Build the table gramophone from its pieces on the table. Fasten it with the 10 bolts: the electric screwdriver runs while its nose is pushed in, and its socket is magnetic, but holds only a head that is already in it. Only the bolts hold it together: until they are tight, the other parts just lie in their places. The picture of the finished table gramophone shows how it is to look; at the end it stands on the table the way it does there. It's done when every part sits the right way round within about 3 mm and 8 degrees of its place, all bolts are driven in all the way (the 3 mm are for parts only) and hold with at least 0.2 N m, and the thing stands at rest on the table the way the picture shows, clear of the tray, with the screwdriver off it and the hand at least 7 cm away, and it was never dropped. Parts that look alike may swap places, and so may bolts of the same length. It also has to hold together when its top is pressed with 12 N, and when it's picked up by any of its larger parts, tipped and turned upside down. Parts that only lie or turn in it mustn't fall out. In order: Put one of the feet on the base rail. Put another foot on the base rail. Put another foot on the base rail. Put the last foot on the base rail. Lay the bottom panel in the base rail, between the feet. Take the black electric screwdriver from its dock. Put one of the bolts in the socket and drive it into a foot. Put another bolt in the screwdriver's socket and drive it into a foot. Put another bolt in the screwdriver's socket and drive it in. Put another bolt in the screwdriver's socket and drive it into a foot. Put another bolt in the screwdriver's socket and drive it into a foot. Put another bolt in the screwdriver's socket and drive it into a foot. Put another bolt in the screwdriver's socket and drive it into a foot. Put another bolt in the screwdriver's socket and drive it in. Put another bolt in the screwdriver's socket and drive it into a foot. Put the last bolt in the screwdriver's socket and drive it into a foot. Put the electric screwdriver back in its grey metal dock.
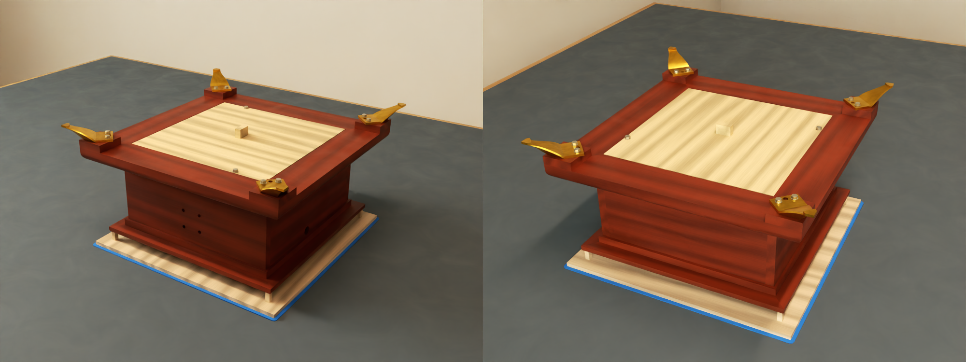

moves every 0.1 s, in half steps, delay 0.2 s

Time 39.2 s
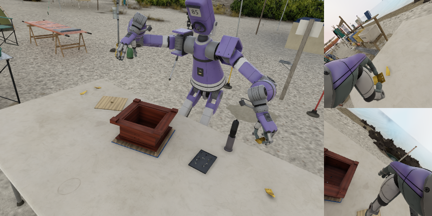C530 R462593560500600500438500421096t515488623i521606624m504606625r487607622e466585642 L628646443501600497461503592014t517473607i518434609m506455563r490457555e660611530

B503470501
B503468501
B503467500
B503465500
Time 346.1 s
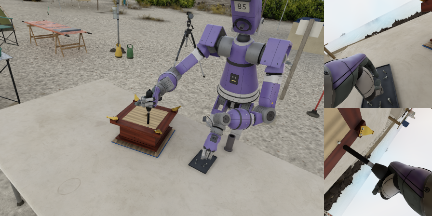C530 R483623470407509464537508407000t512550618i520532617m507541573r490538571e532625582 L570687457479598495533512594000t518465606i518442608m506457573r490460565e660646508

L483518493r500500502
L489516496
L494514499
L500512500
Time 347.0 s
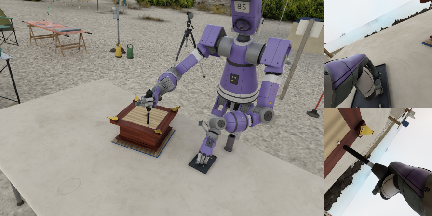C530 R483623470407509464537508407000t512550618i520532617m507541573r490538571e532625582 L566693455479598495533512594001t518464606i518441608m506456575r490460566e656645506

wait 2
L500502500t500497501i501505500
Li500505500
L501500498i500505500
Lt500498500i501505500
Lt500497500
L500502500i500503500
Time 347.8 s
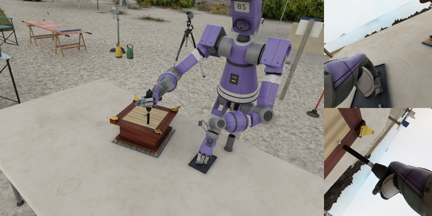C530 R483623470407509464537508407000t512550618i520532617m507541573r490538571e532625582 L566693455479598495533512594000t518461606i519445608m506456575r490460566e656645506

Lt500500499i500502499m500500499
Lt500499499i500503498m500500497r500500497
hold
Lt500499499i500502498m500500497r500500497
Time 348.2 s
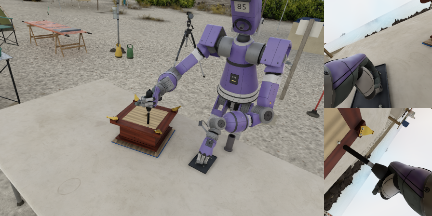C530 R483623470407509464537508407000t512550618i520532617m507541573r490538571e532625582 L566693455479598494533512594000t518460607i519447609m506456575r490460566e656645506

Lm500500497r500499498
Lm500500497r500499498e488510537
Lr500499498
hold
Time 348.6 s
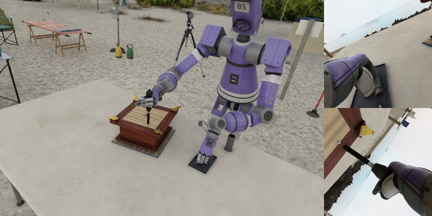C530 R483623470407509464537508407000t512550618i520532617m507541573r490538571e532625582 L566693455479598495533512594000t518461606i519448608m506456570r490460563e656645506

hold
hold
hold
hold
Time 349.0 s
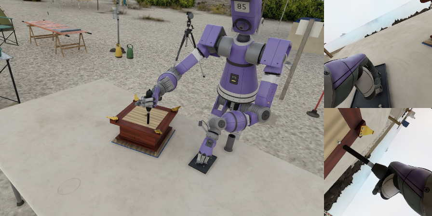C530 R483623470407509464537508407000t512550618i520532617m507541573r490538571e532625582 L566693455479598495533512594000t518461606i519448608m506456569r490459561e654646510

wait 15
R503488499 L502488501e506498490
R505474499499500497500 L502472501e513494477
R527466490499498490500 L513454501e528492467
R554470482499494481500 L531444502501500503500
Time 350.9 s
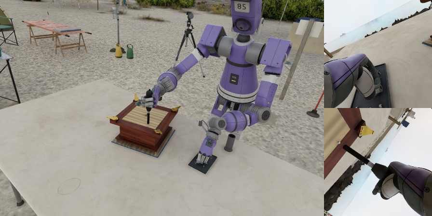C530 R483622470407509464537508407000t512550618i520532617m507541573r490538571e532625582 L566692455479598494533512594000t518461606i519448608m506456569r490459561e655646509

R577480475499492474500 L547438502508502509500e562496480
R586490471499492469500 L560432500519504520500
R590504468499490469500 L562436496531504531500
R588518467497490468500 L558444496539506541500
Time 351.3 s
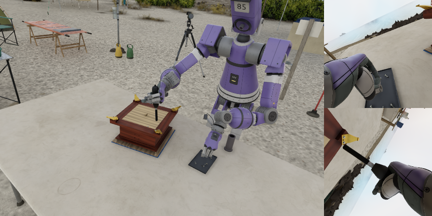C530 R494617467410519460541502409000t512550618i520532617m507541573r490538571e531624579 L572681455476597496533512594000t518461606i519448608m506456569r490459561e663645504

R582526469497490468500 L549452496540506546500
R580526472497490468500 L542458494542506547500
R582526473497490468500 L538466494541506549500
R581524470499490469500 L532472496539506548500
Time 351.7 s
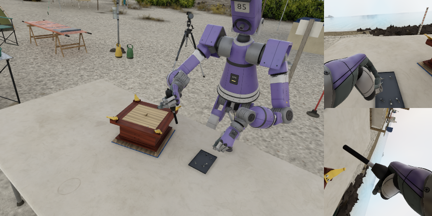C530 R511620460418536455546492411000t512550618i520532617m507541573r490538571e536627572 L582669456454587517535499594000t518461606i519448608m506456569r490459561e682641501

R582526469499490469500 L524472495538504542500
R583530467497490468500 L515472495534502538500
R578530468498492471500 L497472498524502527500
R569526472498492476500 L477472501513502517500
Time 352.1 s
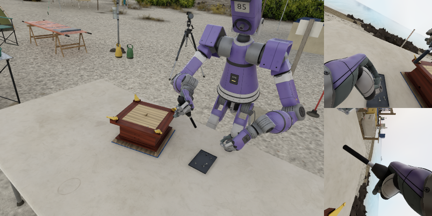C530 R529626454432552448549480415000t512550618i520532617m507541573r490538571e543631567 L588661456430558542542485590000t518461606i519448607m506456569r490459561e695636500

R553518480498494480500e521506487 L470476504507502508500
R535512488499496486500 L474484506
R519504495e498496496 L483488502
R507502500
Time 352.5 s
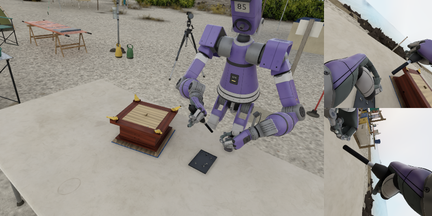C530 R547634447448563443549467419000t512550618i520532617m507541573r490538571e551634563 L585653456422537551547479586000t518461606i519448607m506456569r490459561e693636499

R500498500
hold
hold
R500498500501500498500
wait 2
